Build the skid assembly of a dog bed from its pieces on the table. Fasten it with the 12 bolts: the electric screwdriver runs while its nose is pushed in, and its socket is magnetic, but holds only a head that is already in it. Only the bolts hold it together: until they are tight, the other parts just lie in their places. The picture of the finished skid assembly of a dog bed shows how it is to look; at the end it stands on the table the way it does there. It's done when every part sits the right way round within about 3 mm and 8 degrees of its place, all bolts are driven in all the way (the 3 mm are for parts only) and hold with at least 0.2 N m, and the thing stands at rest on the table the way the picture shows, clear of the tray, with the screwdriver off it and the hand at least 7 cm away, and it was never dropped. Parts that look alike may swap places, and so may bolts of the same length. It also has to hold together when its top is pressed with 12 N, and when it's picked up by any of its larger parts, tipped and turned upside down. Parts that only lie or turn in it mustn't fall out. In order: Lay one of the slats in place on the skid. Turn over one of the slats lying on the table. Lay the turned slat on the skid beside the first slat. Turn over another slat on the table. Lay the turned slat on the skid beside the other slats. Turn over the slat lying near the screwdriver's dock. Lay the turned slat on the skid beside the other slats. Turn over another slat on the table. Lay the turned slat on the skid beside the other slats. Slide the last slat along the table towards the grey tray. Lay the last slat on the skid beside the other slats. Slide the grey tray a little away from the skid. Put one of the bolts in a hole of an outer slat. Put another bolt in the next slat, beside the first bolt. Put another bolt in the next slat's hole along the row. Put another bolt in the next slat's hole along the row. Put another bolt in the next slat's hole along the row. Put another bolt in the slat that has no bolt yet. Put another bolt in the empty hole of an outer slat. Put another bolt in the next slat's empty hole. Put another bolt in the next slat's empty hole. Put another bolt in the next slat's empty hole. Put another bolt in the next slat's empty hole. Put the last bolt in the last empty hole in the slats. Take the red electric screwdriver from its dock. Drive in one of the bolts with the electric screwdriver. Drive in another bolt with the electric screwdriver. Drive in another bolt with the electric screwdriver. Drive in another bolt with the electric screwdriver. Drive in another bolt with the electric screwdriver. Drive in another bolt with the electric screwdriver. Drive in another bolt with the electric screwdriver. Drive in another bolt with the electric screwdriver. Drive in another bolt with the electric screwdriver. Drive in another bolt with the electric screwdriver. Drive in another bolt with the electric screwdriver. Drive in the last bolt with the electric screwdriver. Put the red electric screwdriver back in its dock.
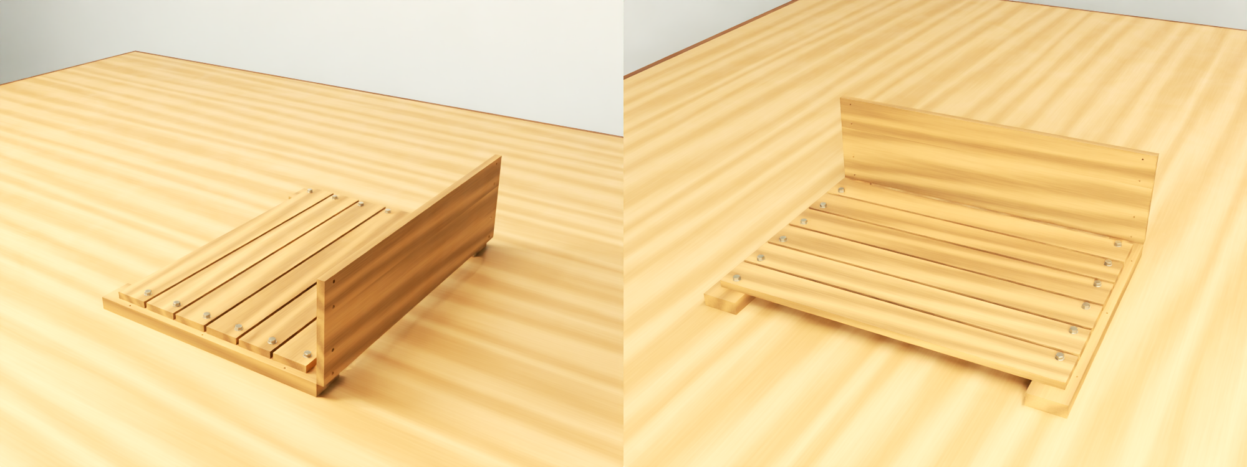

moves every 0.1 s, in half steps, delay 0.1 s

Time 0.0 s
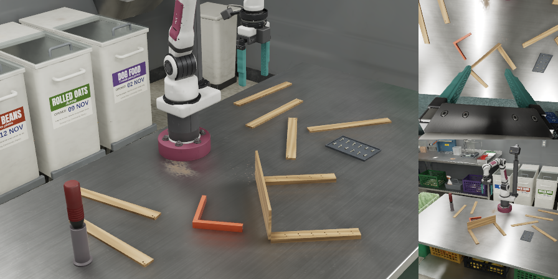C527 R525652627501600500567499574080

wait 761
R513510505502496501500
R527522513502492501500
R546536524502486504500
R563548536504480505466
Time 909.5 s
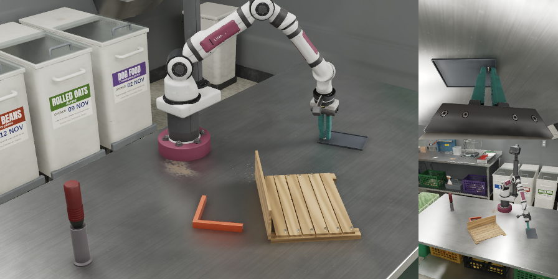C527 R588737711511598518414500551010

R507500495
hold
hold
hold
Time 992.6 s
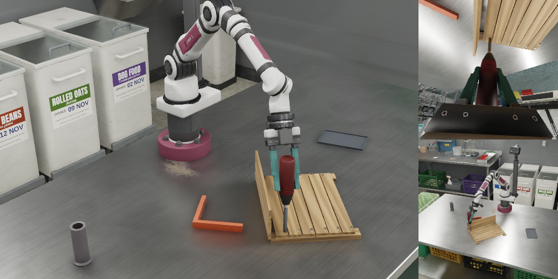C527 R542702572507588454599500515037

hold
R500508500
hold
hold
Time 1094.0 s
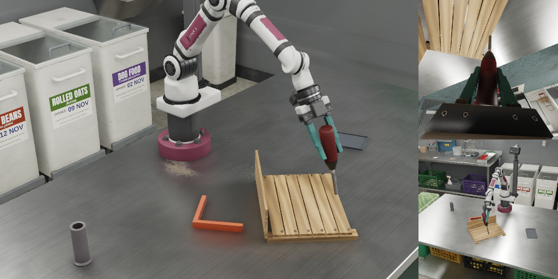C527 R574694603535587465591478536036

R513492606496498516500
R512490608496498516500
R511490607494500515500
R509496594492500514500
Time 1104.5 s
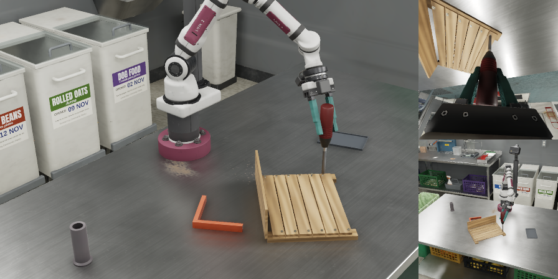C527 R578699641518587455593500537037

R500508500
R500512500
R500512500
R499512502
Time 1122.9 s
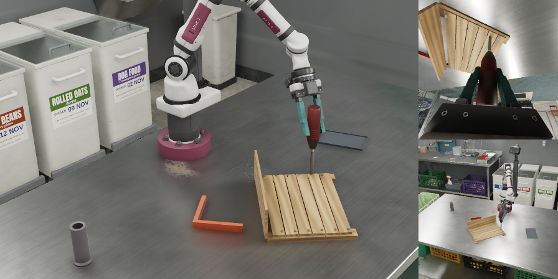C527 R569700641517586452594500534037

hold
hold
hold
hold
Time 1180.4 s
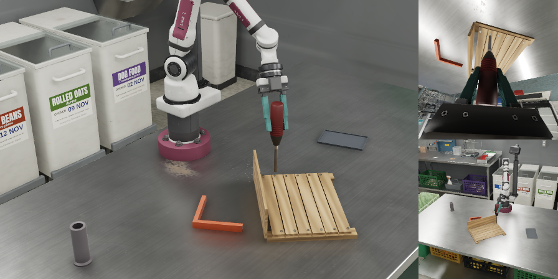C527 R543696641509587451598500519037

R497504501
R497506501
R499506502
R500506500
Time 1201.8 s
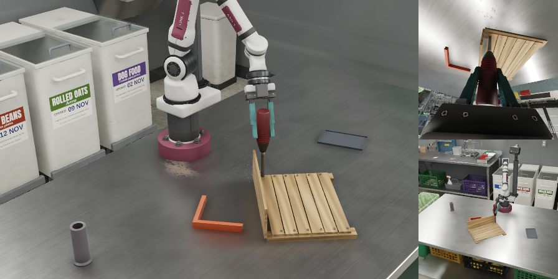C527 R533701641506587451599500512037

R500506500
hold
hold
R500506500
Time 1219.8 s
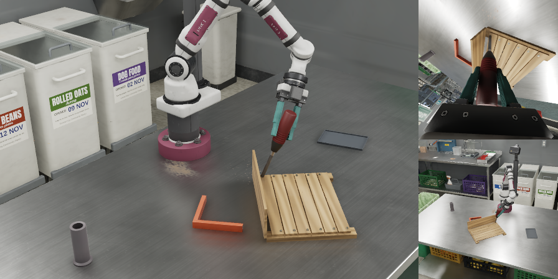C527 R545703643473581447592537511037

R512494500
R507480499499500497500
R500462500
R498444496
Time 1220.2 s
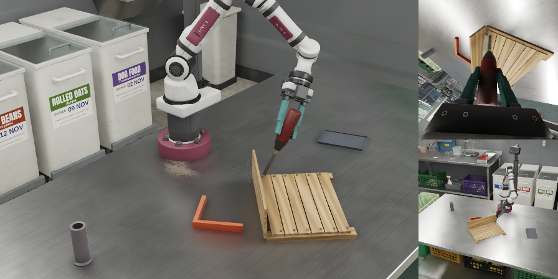C527 R548701643471580447591540511037

R490422485500502500500
R481410473499506497500
R462416458500510496500
R446436442499514493500
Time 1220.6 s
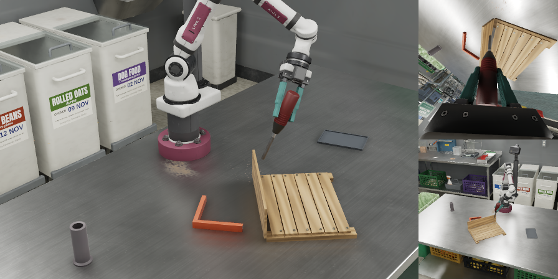C527 R545685639472581448592538510037

R433458432499516493500
R424476427498516492500
R417486428498516492500
R412494432499516493500
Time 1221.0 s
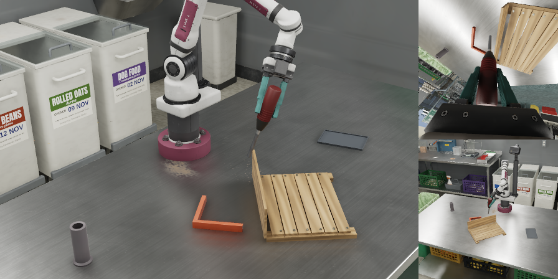C527 R531677624472583452595532500036

R410494435499516493500
R408492439499514493500
R405492441498512495500
R403494445498512495500
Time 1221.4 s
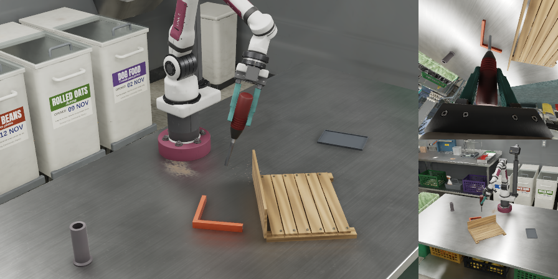C527 R512676611473585456596526490037

R402494447498512495500
R401492448498512496500
R400492450498512496500
R400490453496512495500
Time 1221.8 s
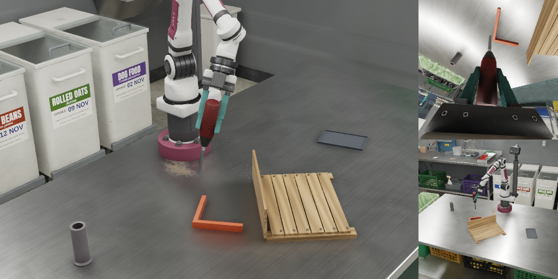C527 R491675600473586457596521482037

R402490449496512495500
R403490445496514495500
R404490443496514495500
R403490440496514495500
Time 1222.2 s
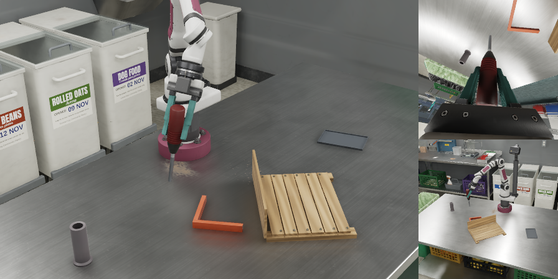C527 R471674589474587458595515473037

R405490437496514495500
R406492435495514497500
R407488436495514497500
R407488438494514494500
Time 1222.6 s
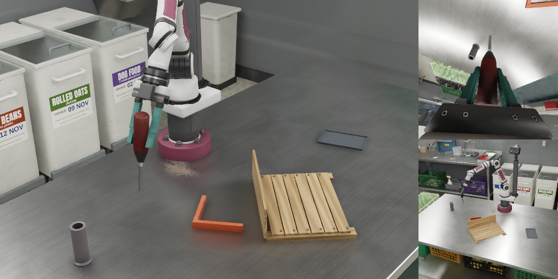C527 R451672576474587459593511464037

R407490438494514494500
R406490435493514496500
R405490437493514496500
R407496441494514494500
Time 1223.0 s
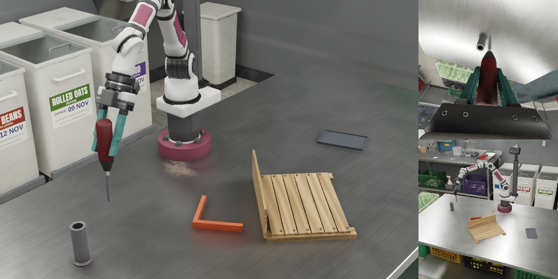C527 R432670563474588459589505455037

R412504448494512494500
R426514460495510497500
R456528477
R484532491497502501500
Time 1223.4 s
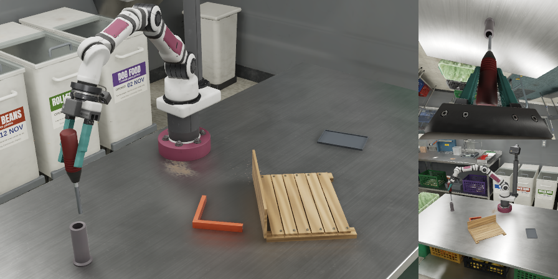C527 R416672553475588459585500448037

R498522499
hold
hold
hold
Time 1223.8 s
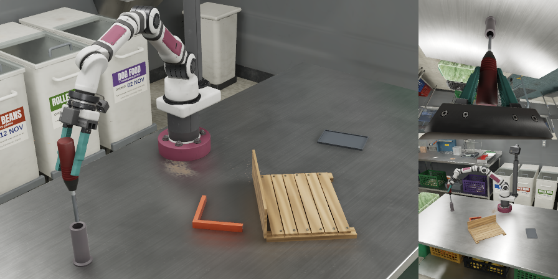C527 R415676553474587458585500447037

hold
hold
hold
R500498500
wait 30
R500500500
R500510500
R500524500
R502544501
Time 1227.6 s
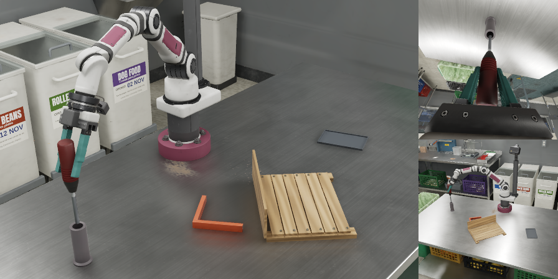C527 R415678553474587458585500448037

R502560501
R502570501
R499572502
R499568502
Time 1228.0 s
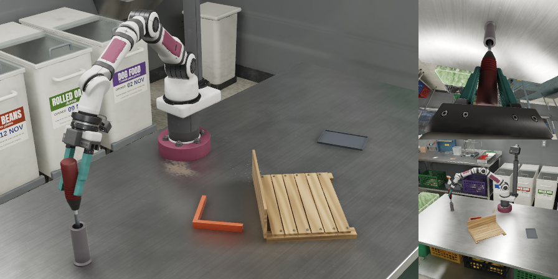C527 R415691553474587458585500447037

R502558501
R502542501
R502530501500500500521
R499514502
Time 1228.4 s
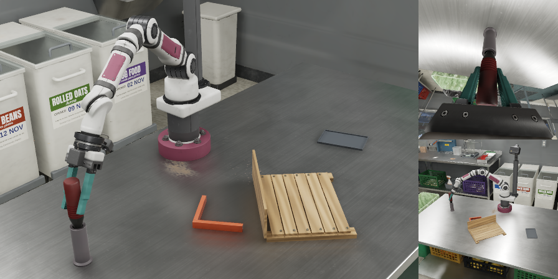C527 R415702553474587458585500447037

hold
hold
R500502500
hold
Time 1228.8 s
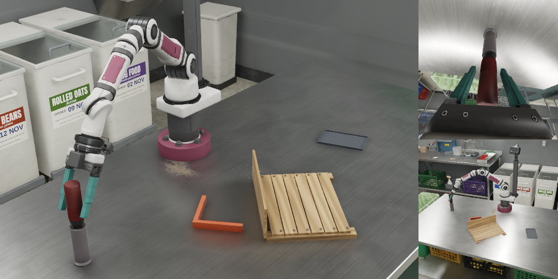C527 R415703553474587458585500447058

hold
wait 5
R502494504
R507480508
R511462518
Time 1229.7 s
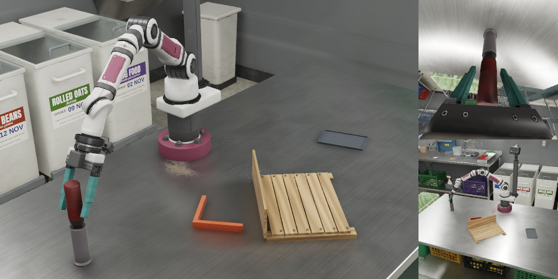C527 R415703553474587458585500447058

R515444527
R519434531
R521430532
R520438530
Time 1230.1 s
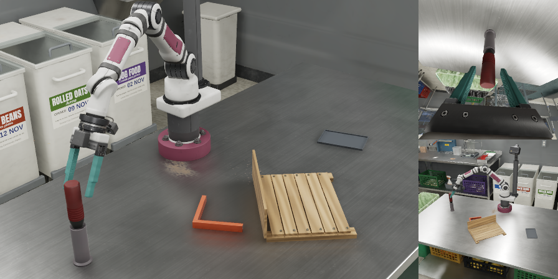C527 R418691559474587458585500447058

R514452524
R509468517
hold
R501496503500500500500
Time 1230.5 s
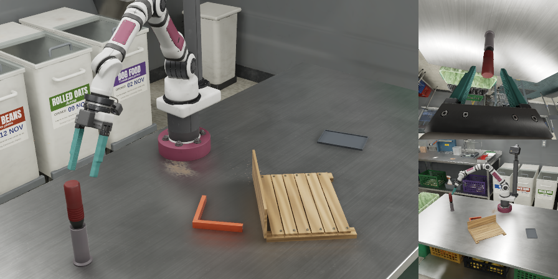C527 R421682563474587458585500447058

R500500500
hold
hold
hold
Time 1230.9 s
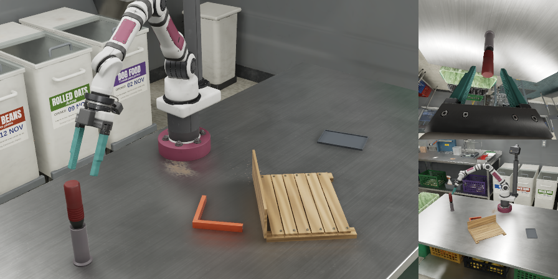C527 R421682563474587458585500447058

hold
hold
hold
hold
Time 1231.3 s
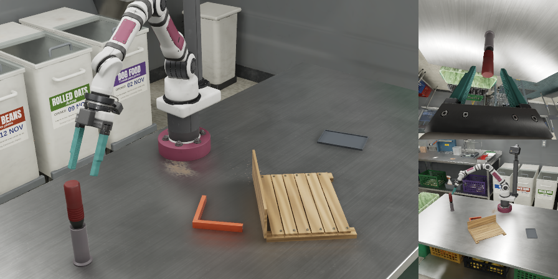C527 R421682563474587458585500447058

done
